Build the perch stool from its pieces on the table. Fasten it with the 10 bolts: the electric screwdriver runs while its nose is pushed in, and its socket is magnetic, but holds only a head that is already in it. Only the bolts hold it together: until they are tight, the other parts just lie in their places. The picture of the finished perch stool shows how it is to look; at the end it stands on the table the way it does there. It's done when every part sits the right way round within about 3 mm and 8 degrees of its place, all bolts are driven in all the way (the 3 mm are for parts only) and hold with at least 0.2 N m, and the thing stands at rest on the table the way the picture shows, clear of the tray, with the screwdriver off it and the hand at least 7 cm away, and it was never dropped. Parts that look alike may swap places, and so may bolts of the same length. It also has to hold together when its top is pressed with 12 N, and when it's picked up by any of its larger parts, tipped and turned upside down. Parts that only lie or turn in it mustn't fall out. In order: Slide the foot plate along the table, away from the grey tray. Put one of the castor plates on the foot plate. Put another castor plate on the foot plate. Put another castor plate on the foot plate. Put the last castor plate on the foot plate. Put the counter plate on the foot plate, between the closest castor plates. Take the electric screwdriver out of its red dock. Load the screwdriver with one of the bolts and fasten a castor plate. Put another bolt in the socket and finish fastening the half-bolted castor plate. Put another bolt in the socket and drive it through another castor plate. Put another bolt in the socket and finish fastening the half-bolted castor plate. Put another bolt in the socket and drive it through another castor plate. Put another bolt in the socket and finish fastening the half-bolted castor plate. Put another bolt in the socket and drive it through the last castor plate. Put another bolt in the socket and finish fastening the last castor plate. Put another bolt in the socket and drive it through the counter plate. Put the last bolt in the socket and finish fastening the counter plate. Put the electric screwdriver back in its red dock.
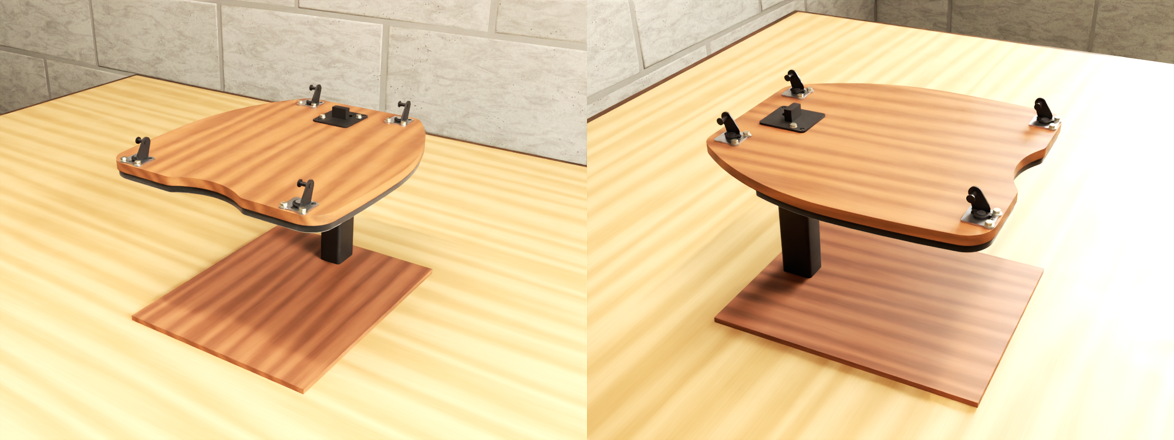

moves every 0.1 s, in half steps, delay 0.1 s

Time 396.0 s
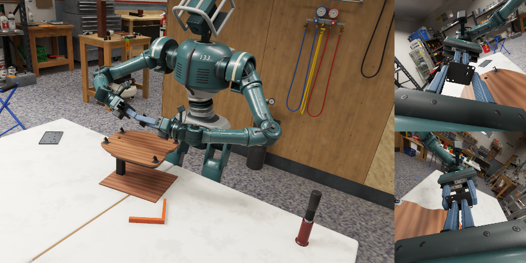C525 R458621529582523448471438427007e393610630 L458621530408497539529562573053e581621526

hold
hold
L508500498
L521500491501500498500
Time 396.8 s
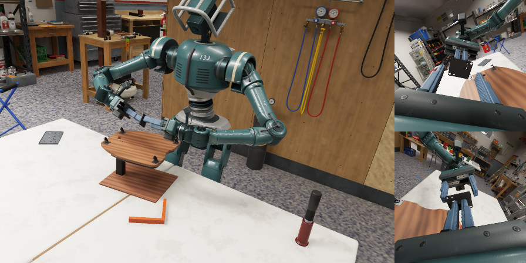C525 R458621529582523448471438427007e393610630 L465621527408497538529562573064e586620527

L516500493
hold
hold
hold
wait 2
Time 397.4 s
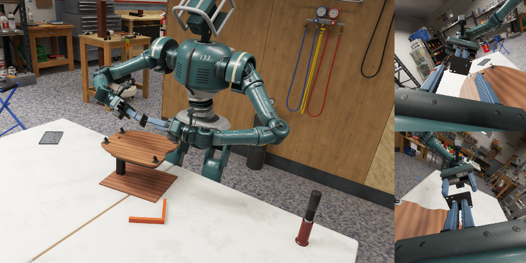C525 R458621529582523448471438427007e393610630 L467621526408497539529562573064e589620528

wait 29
L500500500500500500492
R499502502498500503500 L515500494503500495500
R495504504497500510500 L533500486504500489500e531464494
R491504509497500517500 L557504476505500478500
R485504515496500520500 L574506470508500470500
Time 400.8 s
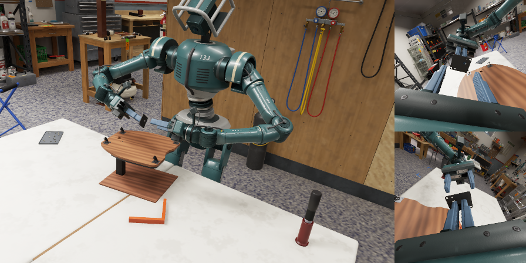C525 R458622529581526448474436428007e392610630 L472621524408502538532558574056e592616528

R483506518494498527500 L587508466510498465500
R479506521493498533500 L598508463511496460500
R479510521493496537500 L605510460512494458500
R477514521494494540500 L608514457512492458500
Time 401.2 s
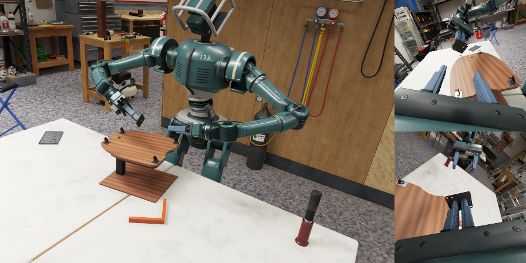C525 R454623533575540447489429431007e389604633 L491623517410524537544542579056e605602529

R476518523493492542500e486460513 L611512456512492458500
R477518524495492543500 L612506455509490459500
R477520526496490541500 L612504455509488459500
R475522525497490542500 L608502455509488459500
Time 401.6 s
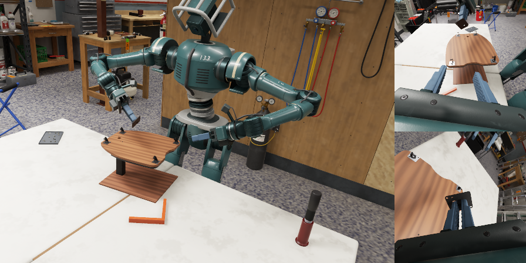C525 R449627538563558448515426434007e387596636 L514624508418546534547522585056e616590535

R473526524497488542500 L608508455507486458500
R477526521499486543500 L608518455506484460500
R478526522500484541500 L608522457505482462500
R478526520503484540500 L605520460505482462500
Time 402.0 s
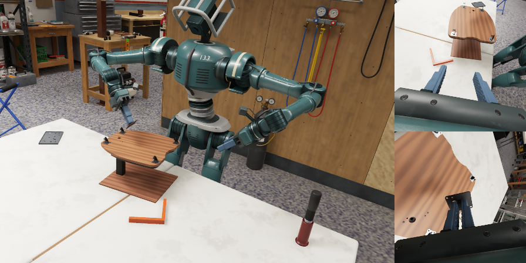C525 R444632543547574452542434438007e386591637 L537627498431567528541504591056e621583540

R478528520503484540500 L608520462503480461500
R478530520504484541500 L608522462503480461500
R479530521505482540500 L612524459501478462500
R479530521506482538500 L612524459500478463500
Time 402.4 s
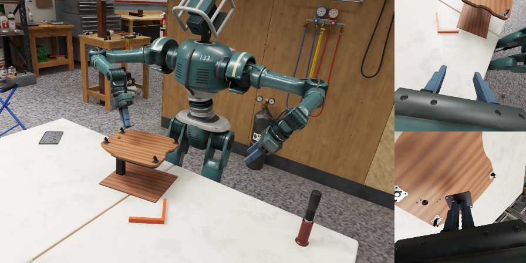C525 R439638547528586458567451444007e386589635 L560631490448583522526491596056e624580544

R479528518507482536500 L613524457497476464500
R479524513509482533500 L610522458497476464500
R483522511510482531500 L609524455495476463500
R484524512510484526500e505488475 L606526454494474465500
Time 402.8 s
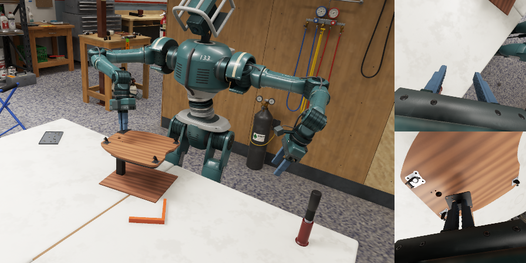C525 R435644551510593466584473452007e386587632 L584636482468594513506488599056e625578545

R487520511510486524500 L601526458492474468500
R489518512509488521500 L597524465491476470500
R492514510506490517500 L586520468492480473500
R494510510506492515500 L573516472492484477500
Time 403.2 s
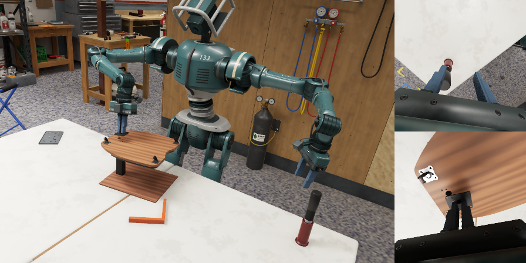C525 R432648553497596473591491460007e387586627 L605641474489599505486494599056e624579545

R496508507506494510500 L554512477493488484500
R495506504505494507500 L537508484495490488500
R496504503503496506500 L521504491
L506502497
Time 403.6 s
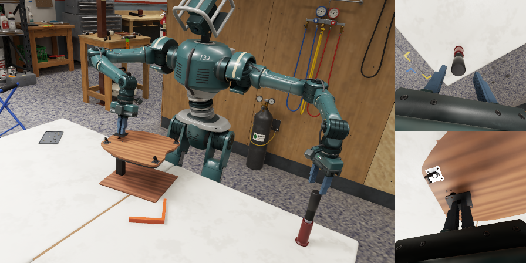C525 R431650554492597476593499464007e388585625 L616643469499600500477499597056e624580544

R502500501500500500500 L501500498498500499500
hold
R500500500
hold
hold
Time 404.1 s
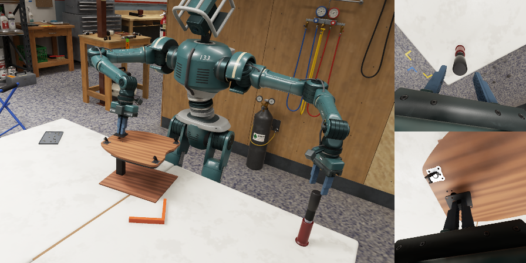C525 R431650554491597476593500464007e388585624 L616643469500600500476500597056e624580544

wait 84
R500502500
R500506500
R498510499
R498514499
R499516502
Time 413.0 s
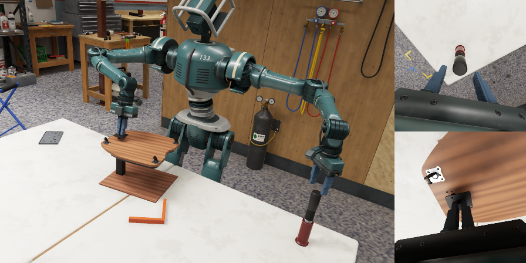C525 R431651554491597476593500464007e388586624 L616643469500600500477500597056e624580544

R499514502
R500512500
R500512500
R502512501
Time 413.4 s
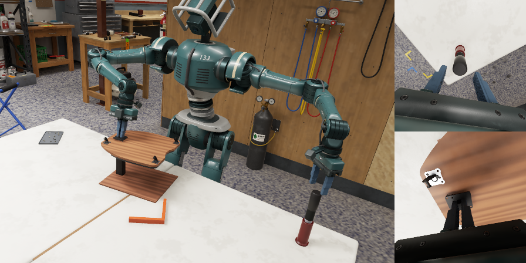C525 R431654554491597476593500464007e388587624 L616643469500600500477500597056e624580544

R500508500
R500506500
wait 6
R500502500
R500500500500500500515
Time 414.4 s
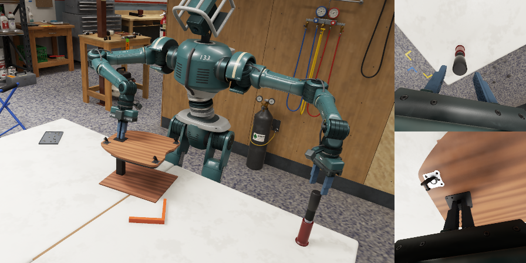C525 R431655554491597476593500464007e388588624 L616643469500600500477500597056e624580544

hold
hold
hold
R500496500
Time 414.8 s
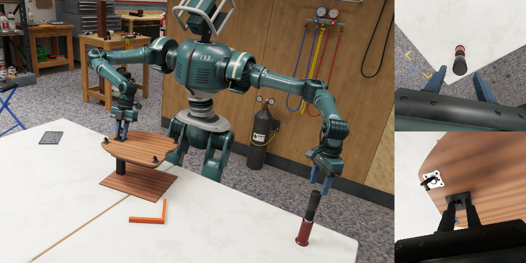C525 R431655554491597476593500464022e388588624 L616643469500600500477500597056e624580544

R499488502
R499478502
R502468501
R502464501
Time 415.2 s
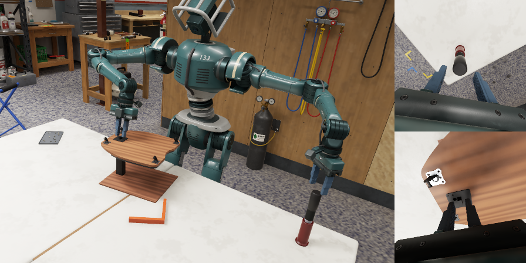C525 R431652555491597476593500464022e388587625 L616643469500600500477500597056e624580544

R499464502
R501468503
R501474503
R500482500
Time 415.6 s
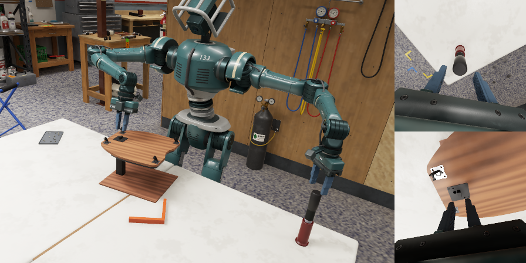C525 R431645555491597476593500464022e387584625 L616643469500600500477500597056e624580544

hold
hold
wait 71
L500502500
L500514500
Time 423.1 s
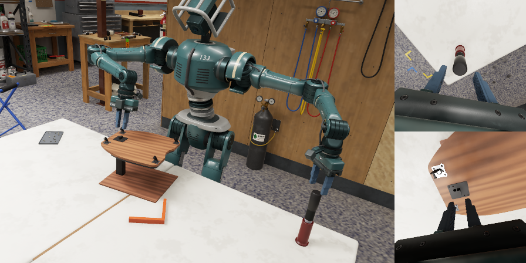C525 R431644555491597476593500464022e387583625 L616643469500600500477500597056e624580544

L500528500
L500544500
L501556498
L501562498
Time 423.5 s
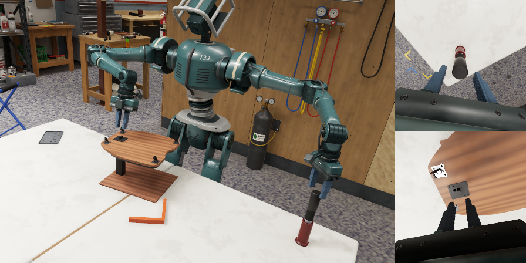C525 R431643555491597476593500464022e387583625 L616649469500600500477500597056e623581543

L501560498
L500554500
L500544500
L501532503
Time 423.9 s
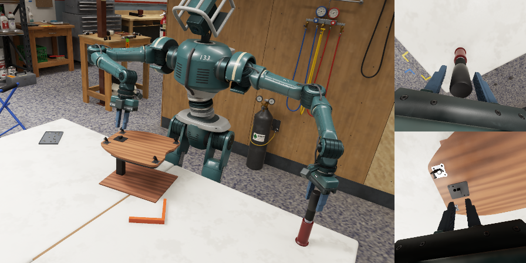C525 R431644555491597476593500464022e387583625 L616661469500600500477500597056e621585541

L501524503
hold
L500504500
hold
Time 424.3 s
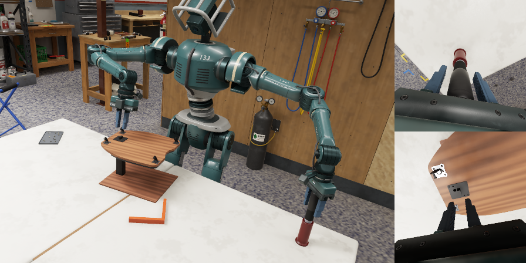C525 R431644555491597476593500464022e387583625 L616666469500600500477500597056e621586540

L500500500500500500464
hold
hold
hold
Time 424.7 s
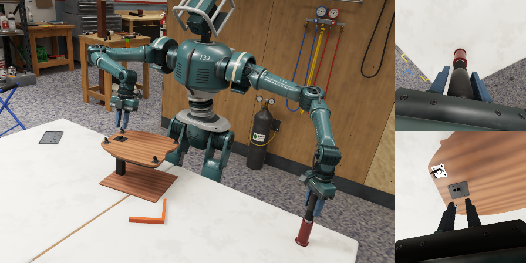C525 R431644555491597476593500464022e387583625 L616666469500600500477500597041e621586540

hold
hold
L500490500
L501474503
L500448500
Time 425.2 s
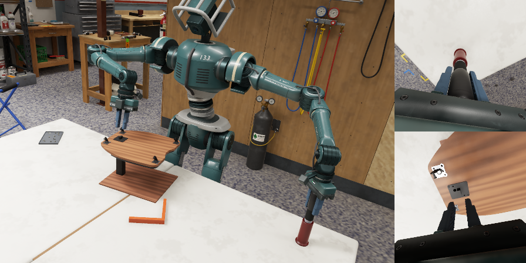C525 R431644555491597476593500464022e387583625 L616666469500600500477500597035e621586540

L501424498
L501414498
L501414503
L500420504
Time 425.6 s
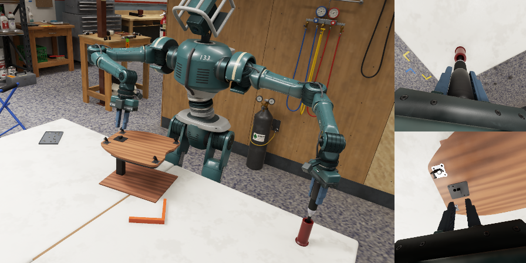C525 R431643555491597476593500464022e387583625 L616653469500600500477500597035e623582542

L499430502
L498446499
L498462499
L500476500
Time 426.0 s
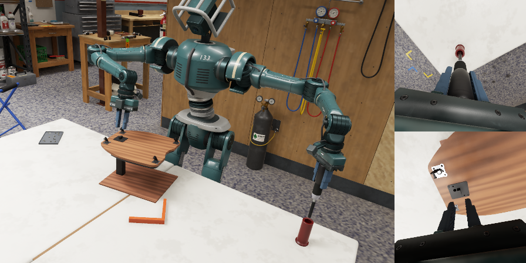C525 R431643555491597476593500464022e387583625 L616638469500600500477500597035e624579544

L500488500
hold
hold
hold
hold
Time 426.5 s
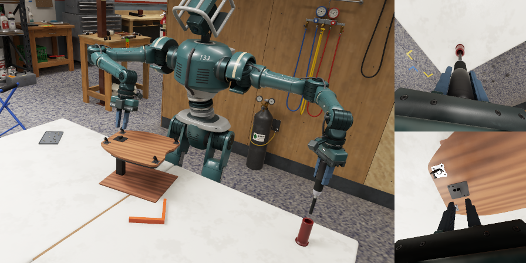C525 R431644555491597476593500464022e387583625 L616635469500600500476500597035e624579544

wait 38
L499496502
L499488502
L499482502
L500480500
L502484501
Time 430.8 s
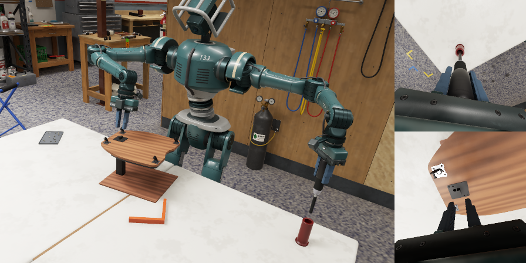C525 R431644555491597476593500464022e387583625 L616634469500600500476500597035e624579544

L500490500
hold
hold
hold
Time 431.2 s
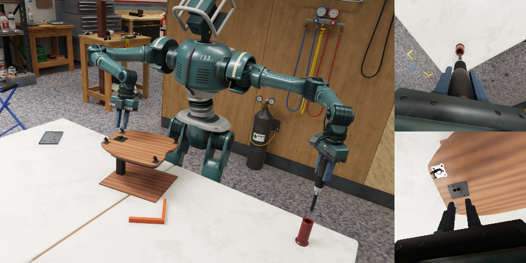C525 R431644555491597476593500464022e387583625 L616632469500600500476500597035e624578544

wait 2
B500499500
B499496500
B498492500
B497487500
B496482500
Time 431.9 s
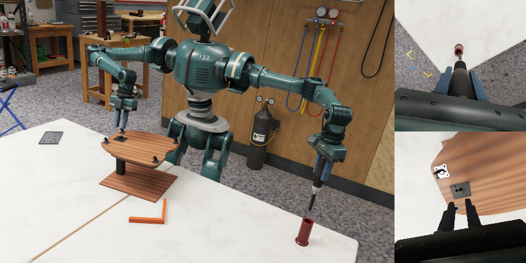C525 R429643557491597476593500464022e386583627 L615632471500600500476500597035e623578545

B494478500
B493474500
B493471500
B493468501
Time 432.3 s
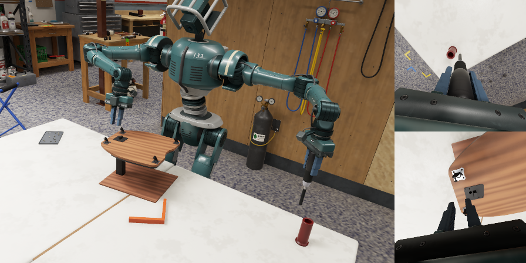C525 R422643564491597476593500464022e380583633 L608632478500600500476500597035e617578552

B492466501
B491464500
B491462500
B491461500
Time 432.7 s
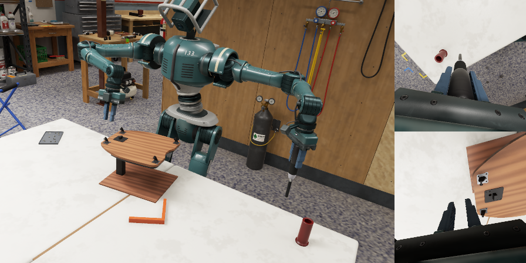C525 R412643574491597476593500464022e370583643 L597632489500600500476500597035e607578562

B491461500
B490461500
B490461501
B491463501
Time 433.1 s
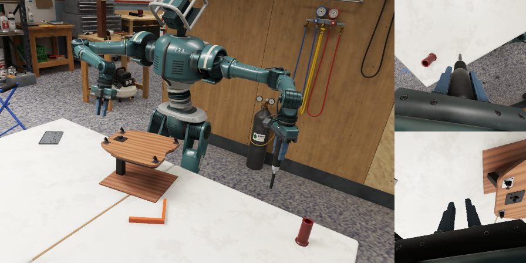C525 R400644586491597476593500464022e357583655 L585632501500600500476500597035e594578574

B492465500
B492467500
B493470500
B494474500
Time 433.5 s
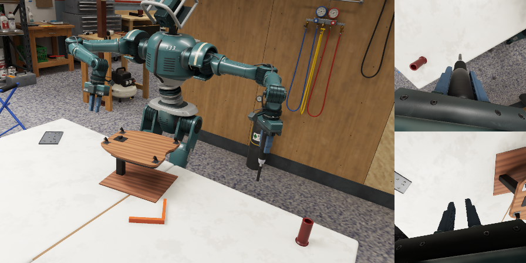C525 R389644596491597476593500464022e346583666 L575632511500600500476500597035e583578585

B495477500
B495481500
B496485500
B497490500
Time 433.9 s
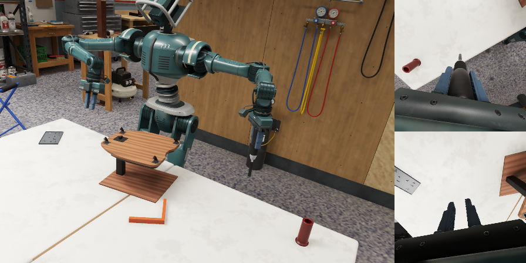C525 R382644603491597476593500464022e339583673 L568632518500600500476500597035e576578592

B499494500
hold
hold
hold
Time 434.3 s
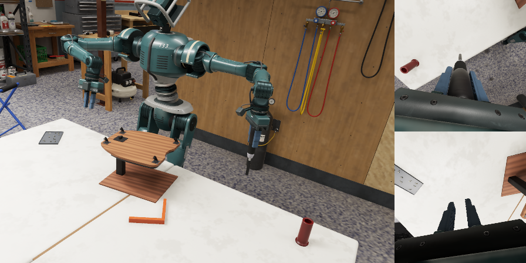C525 R380644604491597476593500464022e337583675 L566632519500600500476500597035e574578594

hold
hold
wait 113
R497502501500502500488
R484512507500516496500
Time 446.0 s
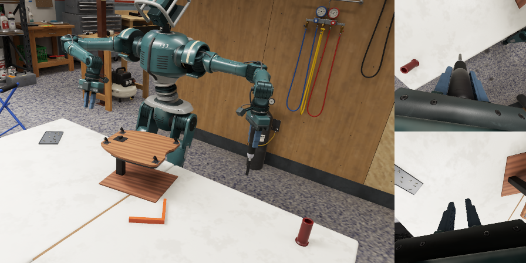C525 R381644604491597476593500464022e337583675 L566632519500600500476500597035e574578594

R469524515500532491500
R453534522501552487500
R443540528501568482500
R433548529500582479500
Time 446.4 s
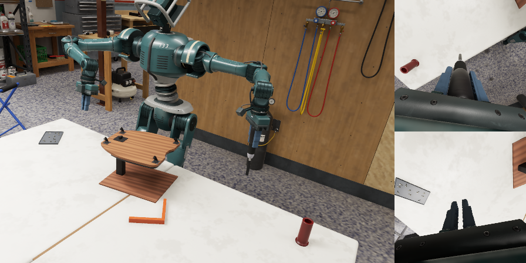C525 R373649608492597479579494440010e336585680 L566632519500600500476500597035e574578594

R427554528500588479500
R422558530501588482500
R421560531503590483500
R423560535503590483500
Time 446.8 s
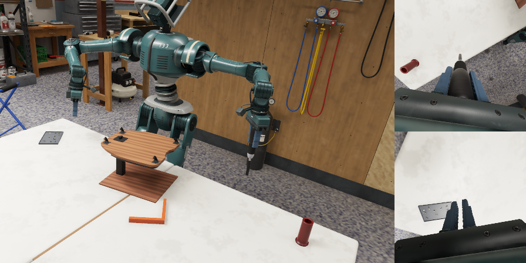C525 R358661614494599484527486405010e335590690 L566632519500600500476500597035e574578594

R428560535503590486500e501510528
R427562537505590487500
R422562537504592489500
R424562538504592489500
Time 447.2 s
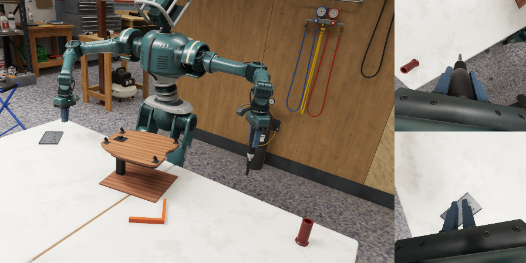C525 R342673621497600491461490408010e335593696 L566632519500600500476500597035e574579594

R427556537505590491500
R431552533506586494500
R438550530506580494500
R448546524505568496500
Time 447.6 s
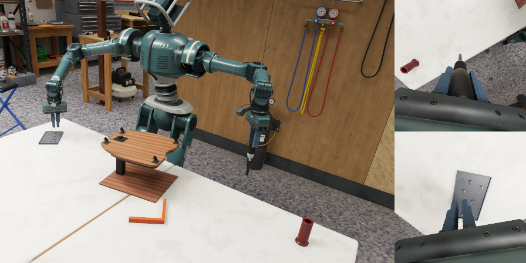C525 R327685628499600496414497450010e336597698 L566632519500600500476500597035e574579594

R455538523504556497500
R465528517503540499500
R475520511503528499500
R485510506502516501500
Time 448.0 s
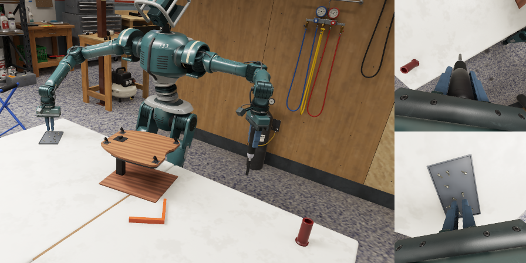C525 R318693632500600499401500485010e337601696 L566632519500600500476500597035e574579594

hold
hold
hold
hold
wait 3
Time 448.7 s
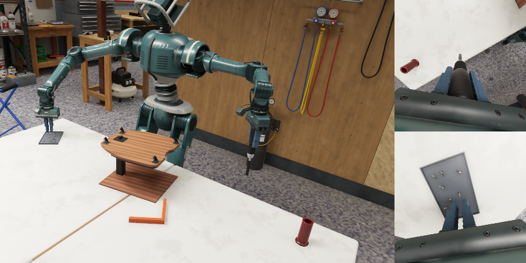C525 R317693633500600500401500490010e337602696 L566632519500600500476500597035e574579594

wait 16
R500506500
R501512498
R501520498500502500500
R501528498501504498500
R500530500
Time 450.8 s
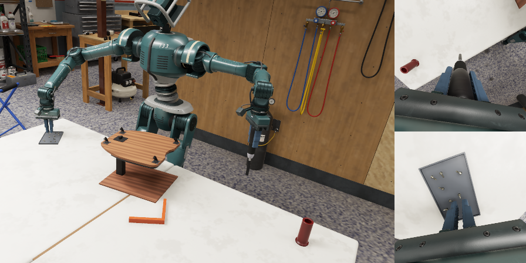C525 R317695633500600500400500490010e337603695 L566632519500600500476500597035e574579594

R497524501
R497518501
R499514502
hold
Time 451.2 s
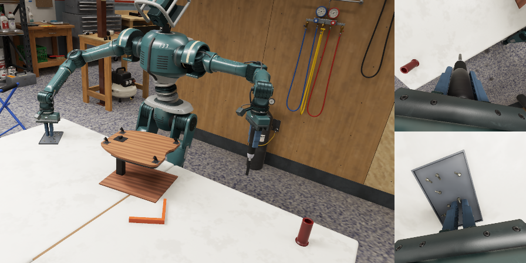C525 R317701632501600500400501491010e338606692 L566632519500600500476500597035e574579594

hold
R500502500500500500490
hold
hold
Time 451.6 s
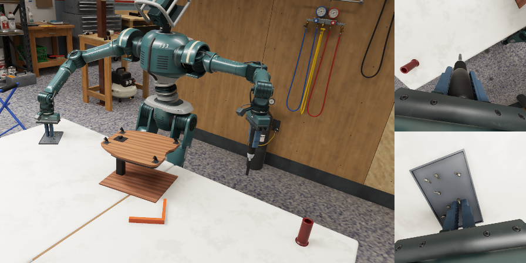C525 R317701633500600500400500491004e338606692 L566632519500600500476500597035e574579594

hold
hold
R502492501
R500480500
